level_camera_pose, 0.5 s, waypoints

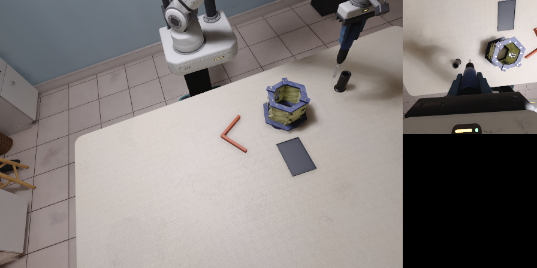R 385 608 686, 1 100 -4, -97 0 -24, 34. Base. Camera 937, -15 85 51, 98 17 0
R596652421501600496403500476034 B500500500

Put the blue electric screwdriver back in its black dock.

R616658435502600496403501476020
